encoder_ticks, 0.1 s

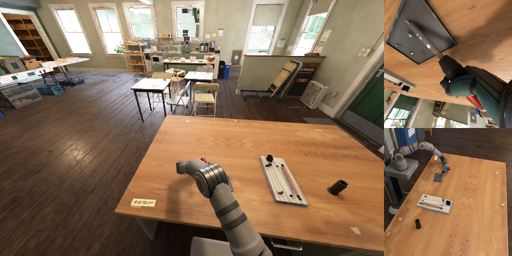R joints -33 64 3 74 -76 73 -22, 555 105 72, 38 -91 17, 39 -1 -92, 0, tips 30 55 85, 16 30 60, 5 29 59. Torso joints 505. Base. Camera 27 171 732, 80 11 -59, 13 -99 0
1670,2779,2087,2888,1179,2881,1800,0,30,55,85,16,30,60,5,29,59,505,0,0,2048

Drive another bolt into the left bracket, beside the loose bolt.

1670,2765,2087,2914,1177,2875,1817,0,28,63,80,18,37,43,4,40,46,505,0,0,2048
